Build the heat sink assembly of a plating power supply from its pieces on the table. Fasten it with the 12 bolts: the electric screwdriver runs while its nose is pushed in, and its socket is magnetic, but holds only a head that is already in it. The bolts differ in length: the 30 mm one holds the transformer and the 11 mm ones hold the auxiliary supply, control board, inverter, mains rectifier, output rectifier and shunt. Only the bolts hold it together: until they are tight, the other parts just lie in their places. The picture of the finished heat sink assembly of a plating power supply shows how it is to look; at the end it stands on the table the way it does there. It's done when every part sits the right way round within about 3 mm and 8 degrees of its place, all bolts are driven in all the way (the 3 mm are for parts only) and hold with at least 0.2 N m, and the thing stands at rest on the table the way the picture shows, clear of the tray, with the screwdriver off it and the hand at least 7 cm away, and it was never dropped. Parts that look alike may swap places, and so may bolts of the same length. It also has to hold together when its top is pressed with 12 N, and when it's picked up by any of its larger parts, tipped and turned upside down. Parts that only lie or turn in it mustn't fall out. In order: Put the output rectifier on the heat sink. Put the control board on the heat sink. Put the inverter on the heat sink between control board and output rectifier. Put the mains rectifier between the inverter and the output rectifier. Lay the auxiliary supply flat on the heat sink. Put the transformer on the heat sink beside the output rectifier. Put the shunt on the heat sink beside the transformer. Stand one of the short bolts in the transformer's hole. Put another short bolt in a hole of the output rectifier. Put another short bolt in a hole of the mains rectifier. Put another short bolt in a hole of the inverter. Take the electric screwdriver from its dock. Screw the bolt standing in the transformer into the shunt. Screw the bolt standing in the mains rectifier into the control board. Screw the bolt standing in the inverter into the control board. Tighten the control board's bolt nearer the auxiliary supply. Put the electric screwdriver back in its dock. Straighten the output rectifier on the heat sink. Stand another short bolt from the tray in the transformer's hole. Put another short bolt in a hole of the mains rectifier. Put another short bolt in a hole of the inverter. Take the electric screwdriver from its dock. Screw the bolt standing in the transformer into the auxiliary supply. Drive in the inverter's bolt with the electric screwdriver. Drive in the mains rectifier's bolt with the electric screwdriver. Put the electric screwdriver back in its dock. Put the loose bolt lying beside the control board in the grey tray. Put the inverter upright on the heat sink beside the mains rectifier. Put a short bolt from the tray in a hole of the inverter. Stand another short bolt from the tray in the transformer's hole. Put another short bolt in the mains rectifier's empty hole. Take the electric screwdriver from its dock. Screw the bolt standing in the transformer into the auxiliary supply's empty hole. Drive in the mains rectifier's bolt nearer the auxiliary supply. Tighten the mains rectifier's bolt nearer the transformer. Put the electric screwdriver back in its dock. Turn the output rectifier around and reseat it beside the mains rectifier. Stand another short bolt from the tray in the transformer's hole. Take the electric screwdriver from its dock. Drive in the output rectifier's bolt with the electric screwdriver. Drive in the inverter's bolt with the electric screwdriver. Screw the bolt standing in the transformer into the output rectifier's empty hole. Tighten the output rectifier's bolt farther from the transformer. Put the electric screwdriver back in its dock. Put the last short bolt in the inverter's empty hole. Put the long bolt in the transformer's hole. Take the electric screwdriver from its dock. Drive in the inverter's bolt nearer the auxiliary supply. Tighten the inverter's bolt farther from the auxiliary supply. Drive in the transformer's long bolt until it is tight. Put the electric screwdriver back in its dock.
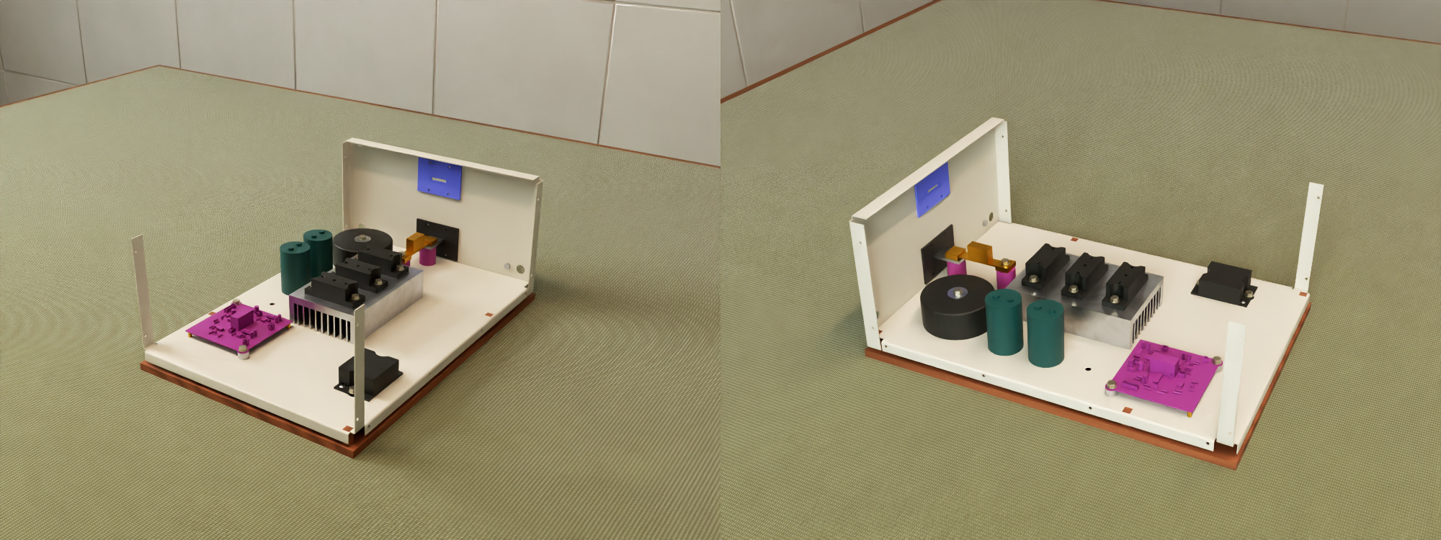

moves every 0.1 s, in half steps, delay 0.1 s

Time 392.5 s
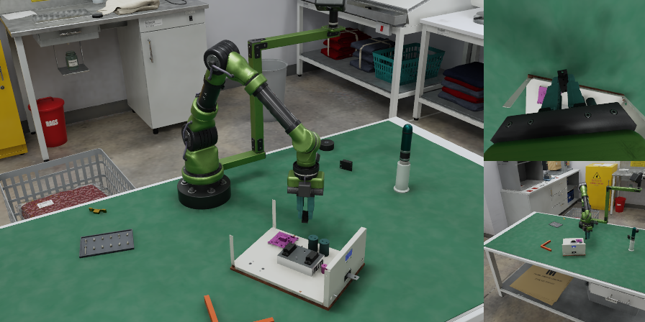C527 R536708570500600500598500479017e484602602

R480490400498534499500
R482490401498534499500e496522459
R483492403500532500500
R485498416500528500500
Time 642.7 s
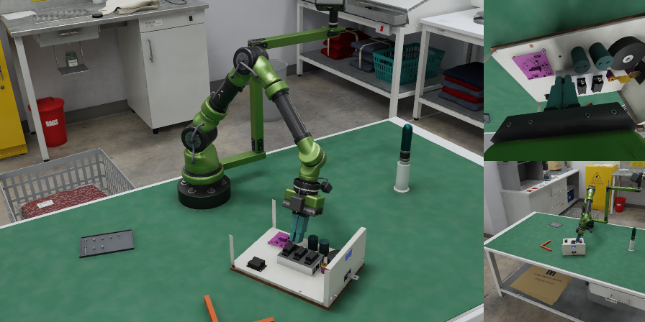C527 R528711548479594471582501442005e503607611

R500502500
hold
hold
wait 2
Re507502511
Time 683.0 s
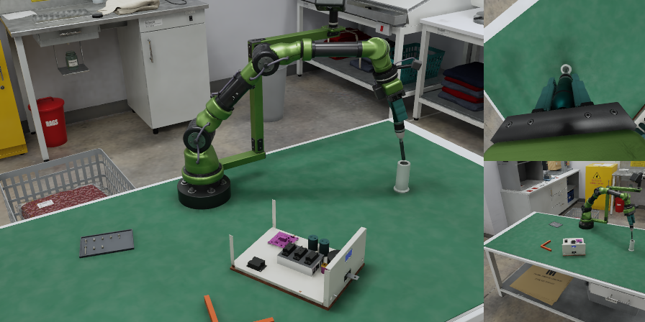C527 R612661630538593504511500401031e513611626

R466502446501508502500
R458504433501512504500e468480474
R454506425500514506500
R450504422500514506500
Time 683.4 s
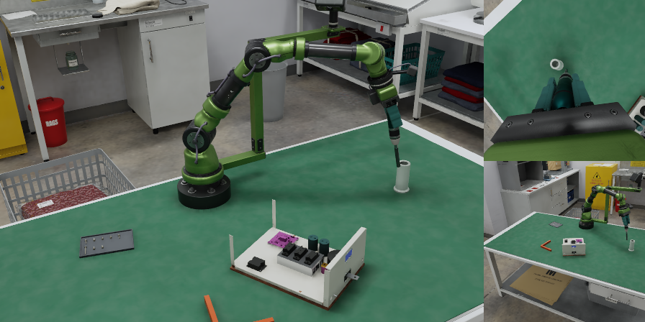C527 R606662619536593502504501400031e507607622

R451504420501514504500
R451504419501514504500
R454506417500512506500
R453504419500512506500
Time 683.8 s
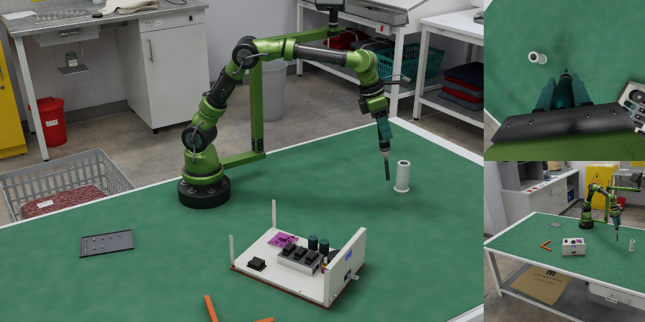C527 R595663602533594499494501400031e500604618

R451506420501514504500
R450504422501514504500
R451506420503514505500
R451504420503514505500
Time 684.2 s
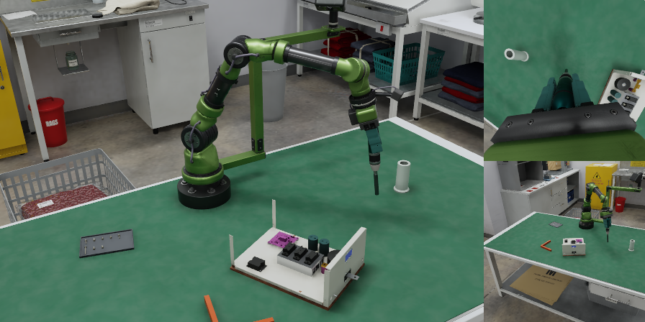C527 R585664585529596497484502401031e495602615

R451504420500514506500
R451504420500514506500
R453504419501514504500
R452504417501514504500
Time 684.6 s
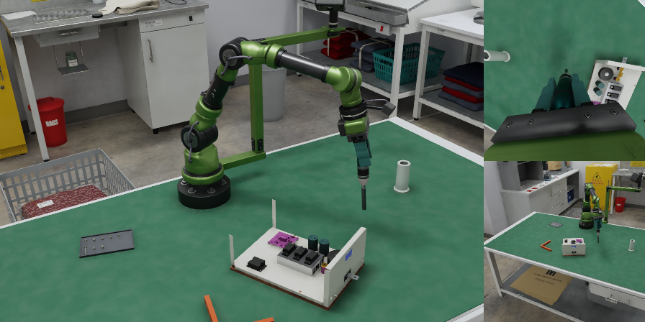C527 R574666568525597495474502403031e493602610

R451506420501512504500
R448506422501512504500
R450504422500514506500
R454504425498514506500
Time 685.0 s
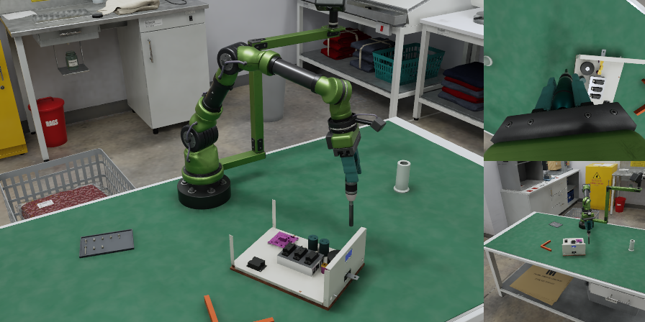C527 R564667551521598494465502406031e492604605

R463502437499512504500
R473500452501508502500
R482500470501504502500
R489500486
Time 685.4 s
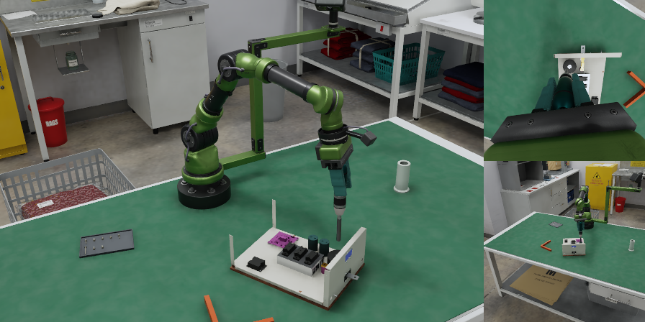C527 R555668537518598493457501410031e493607599

R495498494498502499500
hold
R500498500500500500500
hold
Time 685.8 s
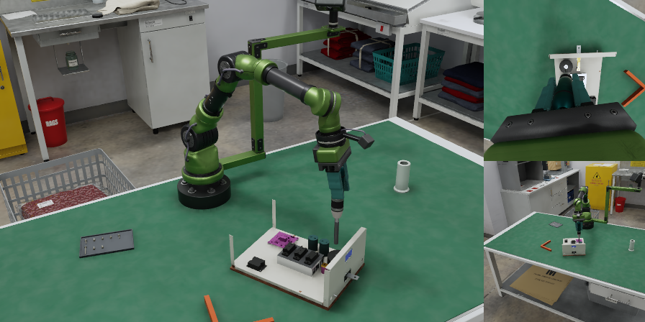C527 R554668535517598492456501410031e493607598

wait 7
R502504501
R502512499
R505522497
R507530496
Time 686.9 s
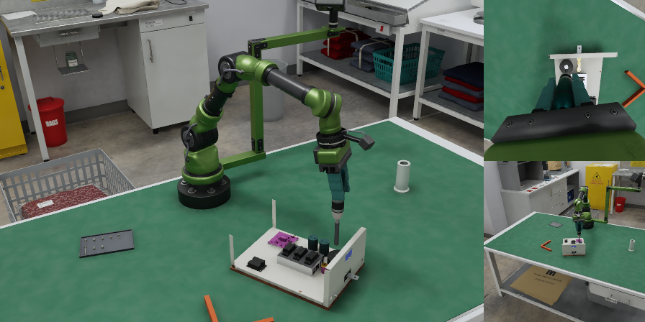C527 R554669535517598492456501410031e493608598

R509528497e502508488
R507520498
R502510499
hold
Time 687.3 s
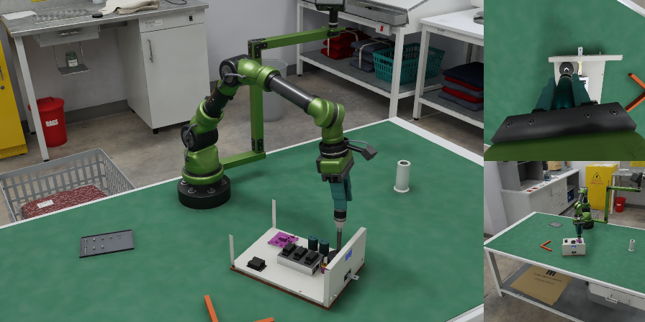C527 R556675534517598492456501410031e494609596

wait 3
R500500500
R500502500
R498504499
R498504499
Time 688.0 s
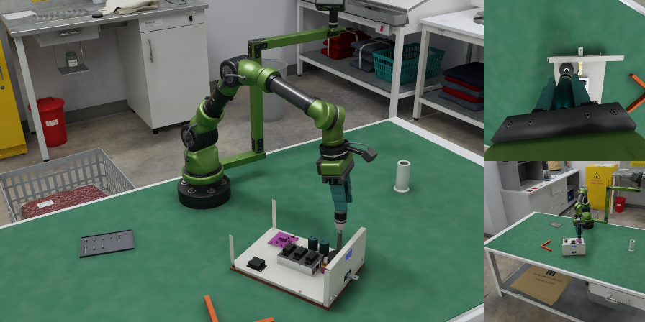C527 R556676534517598492456501410031e494609596

R500504500
R499502502
hold
hold
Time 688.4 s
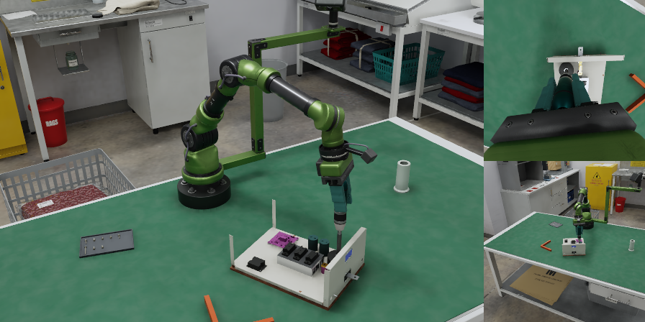C527 R556677534517598492456500410031e494609596

R500502500
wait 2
Re508502507
hold
R500504500
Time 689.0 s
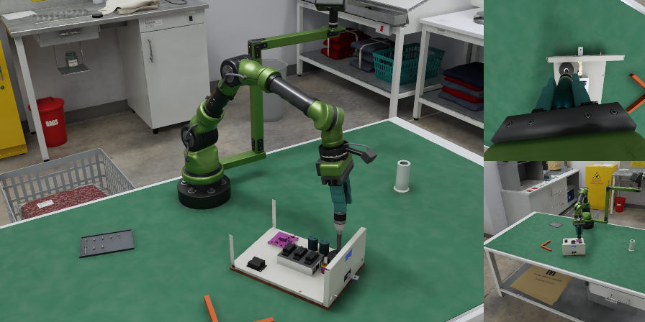C527 R556677534517598492456501410031e494609596

R500506500
R499508502
hold
hold
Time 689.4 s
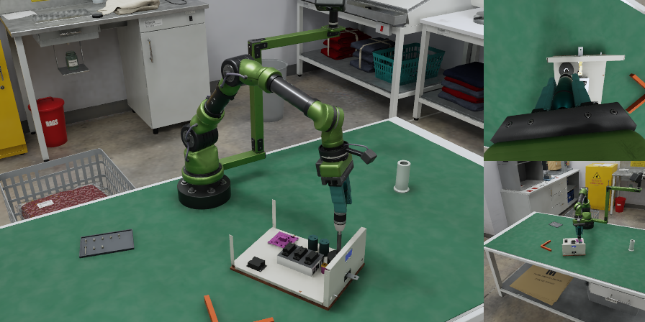C527 R556677534517598492456500410031e495609597

hold
R502506499
hold
R502506501
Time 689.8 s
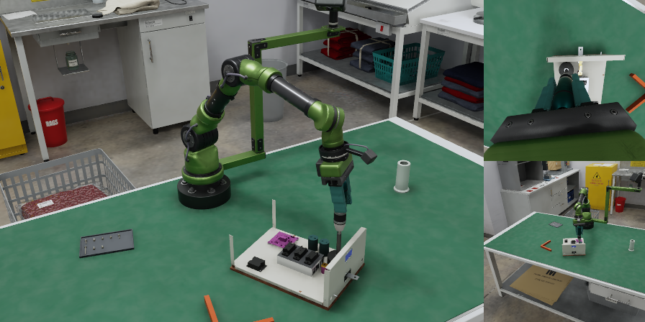C527 R556677534517598492456500410031e495609597

hold
R502506501
hold
R499504502
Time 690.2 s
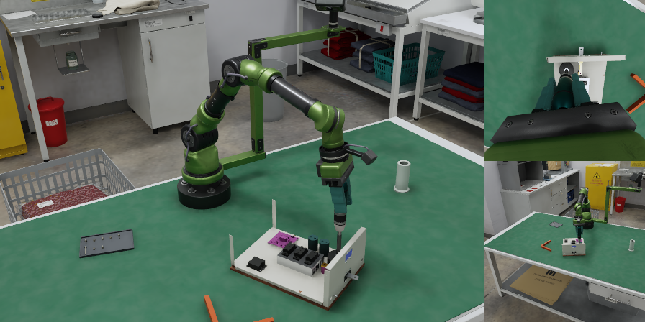C527 R556677534517598492456501410031e495609596

hold
R498504499
hold
R501504498
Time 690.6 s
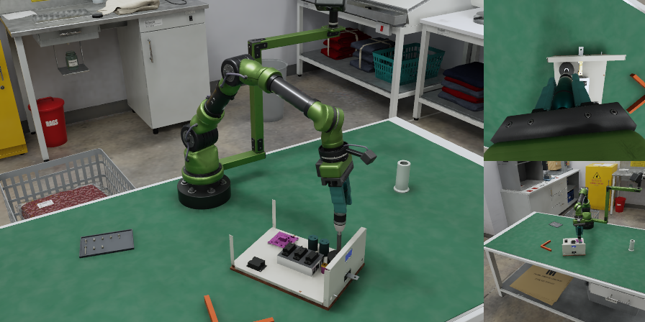C527 R556677534517598492456501410031e495609597

hold
R501504498
R501502498
R500500500
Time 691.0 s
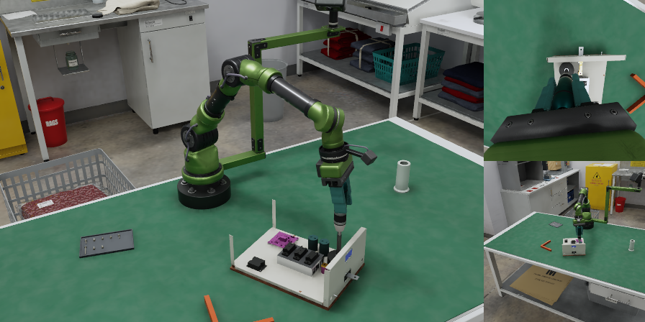C527 R556677534517598493456501410031e495609596

R500500500
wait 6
R500500500
R500498500
R500496500
R501490498
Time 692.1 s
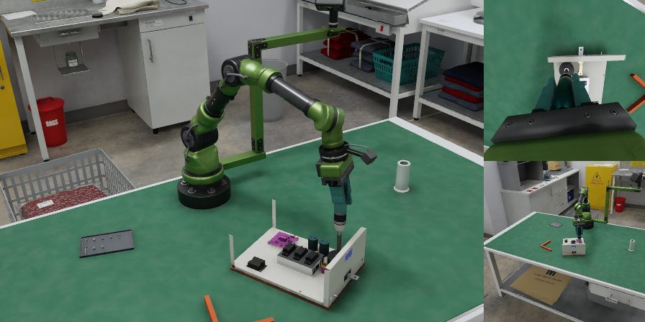C527 R556677534517598492456501410031e495609597

R501482498
R501476498
R500472500
R498474501
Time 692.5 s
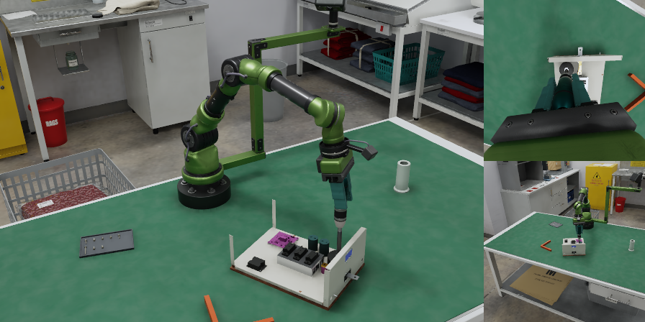C527 R556674534517598492456501410031e495609597

R496476501
R493482502
R493486502
R493490502502500501500
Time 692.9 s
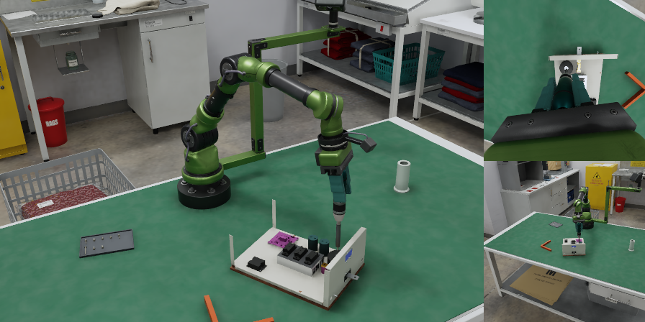C527 R555670534517598492456501410031e494608597

R495492503
hold
hold
hold
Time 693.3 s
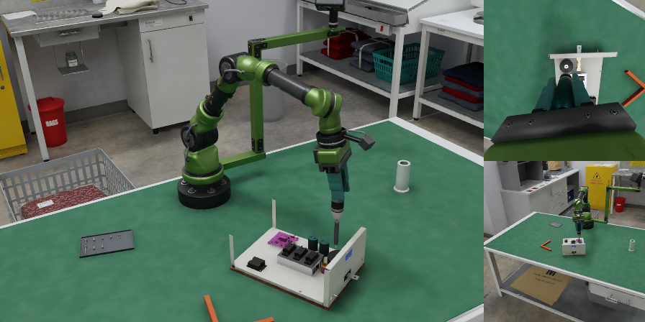C527 R554668535517598493456501410031e494608598

R500498500
hold
hold
hold
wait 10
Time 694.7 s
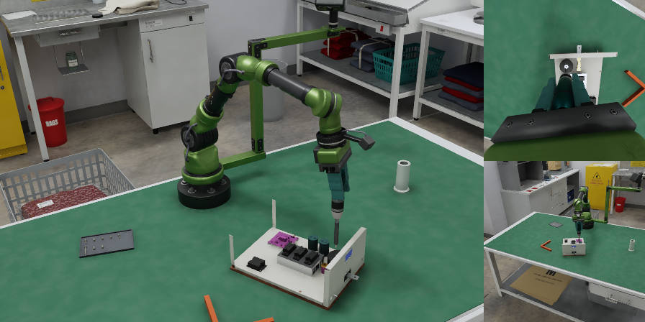C527 R554668535517598493456501410031e494608598

hold
hold
hold
hold
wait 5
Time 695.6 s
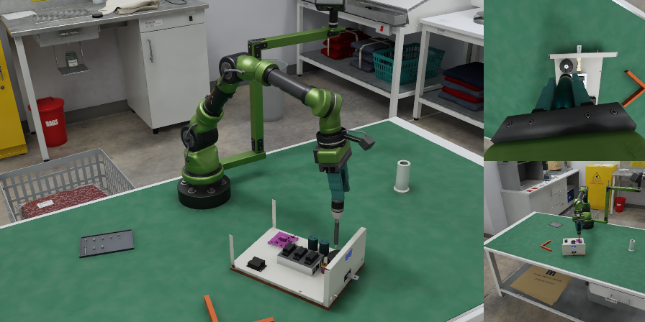C527 R554668535517598493456501410031e494608598

hold
hold
hold
hold
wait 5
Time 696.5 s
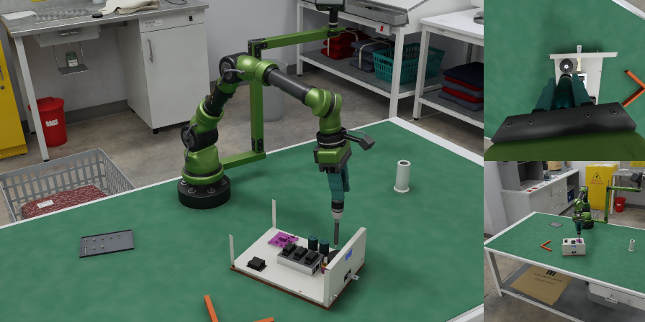C527 R554668535517598493456501410031e494608598

hold
hold
hold
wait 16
R497498497
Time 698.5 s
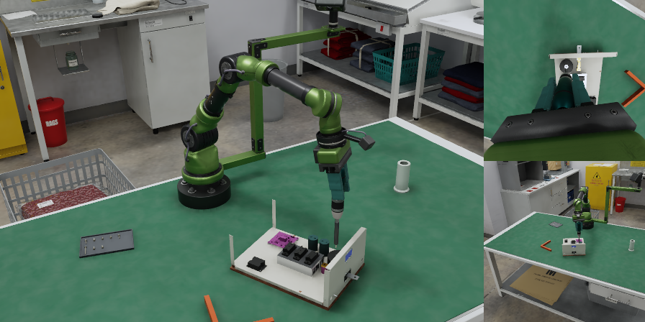C527 R554668535517598493456501410031e494608598

R492498493
R483498487
R473496479
R466494473
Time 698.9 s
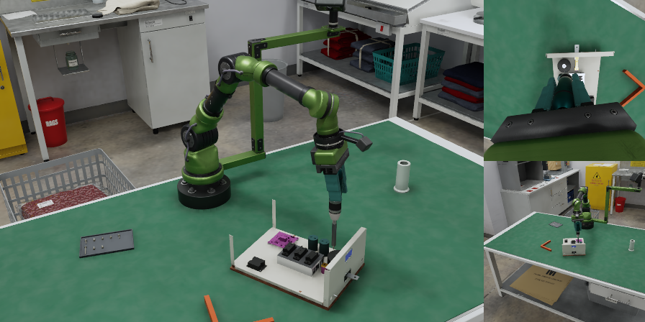C527 R552668533517598493456501410031e493608597

R467494471
R472496475
R480496484
R488496490
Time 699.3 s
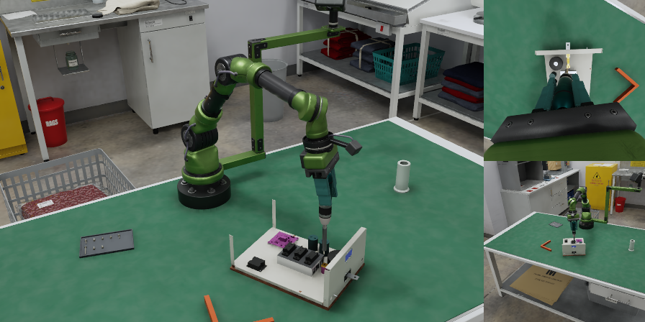C527 R545668527517598493456501410031e491608595

hold
hold
hold
hold
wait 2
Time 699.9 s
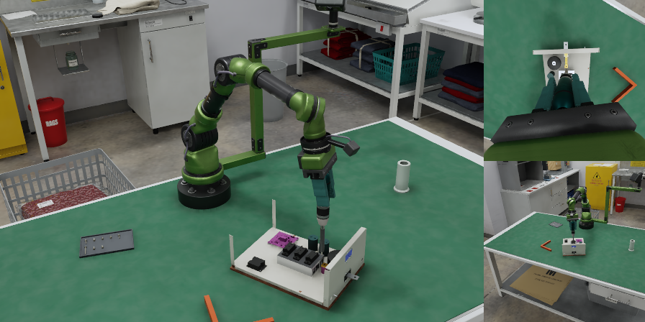C527 R544667526517598493456501410031e490608595

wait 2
R498500499
R500504500
R502510499
R507518498
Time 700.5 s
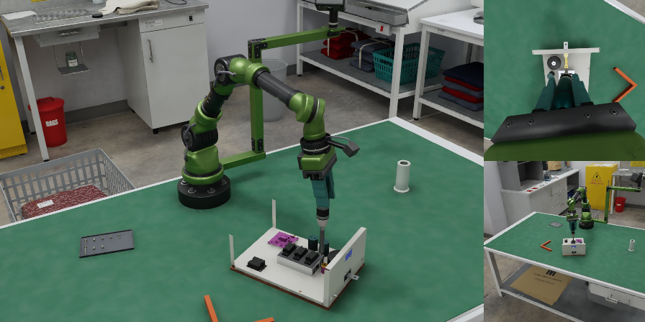C527 R544668526517598493456501410031e490608595

R507524496
R507522496
R505516497
R502508499
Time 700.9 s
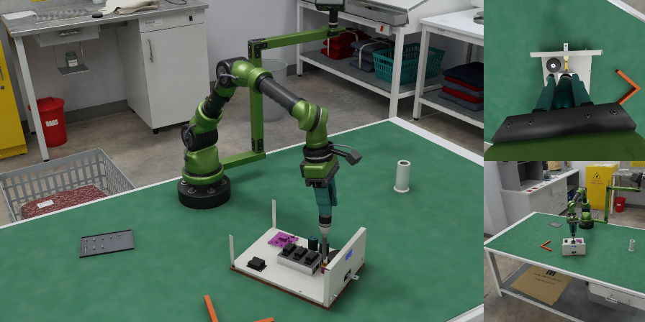C527 R546673525517598493456501410031e492609593

hold
hold
R500498500
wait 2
R500502500
R500506500
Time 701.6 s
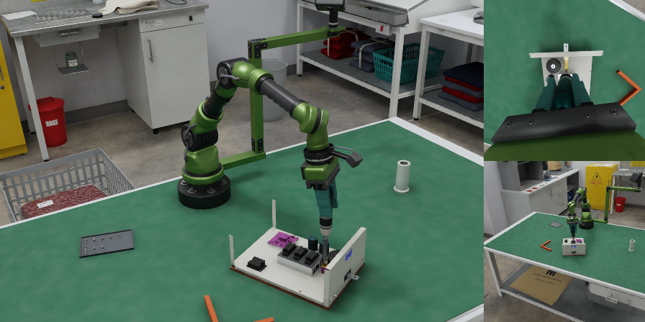C527 R546674525517598493456501410031e492610593

R499506502
R499504502
R500502500
hold
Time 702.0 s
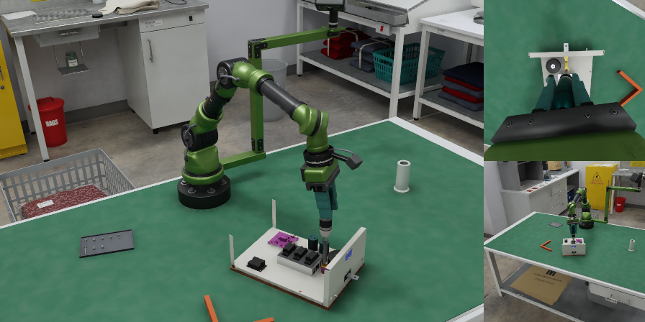C527 R546675526517598493456501410031e492610593

R500502500
hold
hold
hold
